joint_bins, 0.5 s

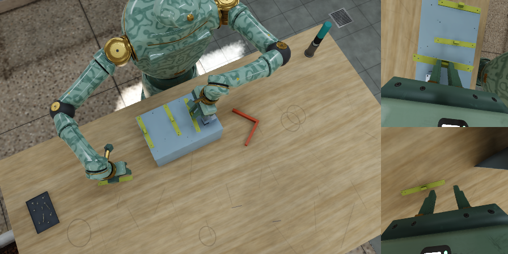R joints 80 70 -54 90 133 -117 70, 534 -424 95, 4 24 -97, 22 94 24, 44. L joints 116 15 -78 100 134 -93 20, 462 -70 221, -5 -42 -91, -100 8 2, 17. Torso joints 172. Base. Camera 862 -271 1384, -29 13 -95, 43 90 0

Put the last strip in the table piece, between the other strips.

115 130 119 127 86 130 124 101 168 75 85 106 162 94 181 0 128 128 128 128
